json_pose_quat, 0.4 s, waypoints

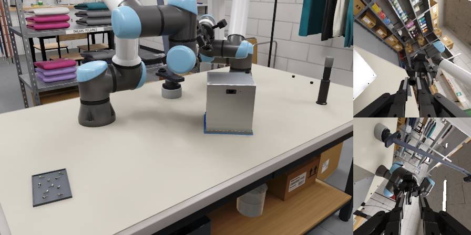R 361 -171 333, -71 70 1, -34 -35 87, 28. L 334 -101 324, 70 -70 -12, -28 -42 86, 15. Camera 1220 -865 521, -74 54 -39, 59 81 0
{"right": {"position": [0.361, -0.171, 0.333], "rotation": [0.098, 0.429, -0.560, -0.703], "gripper": 0.028}, "left": {"position": [0.334, -0.101, 0.324], "rotation": [0.528, 0.740, 0.101, 0.404], "gripper": 0.015}}

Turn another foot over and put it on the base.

{"left": {"position": [0.394, -0.072, 0.305], "rotation": [0.363, 0.879, 0.135, 0.279], "gripper": 0.010}}
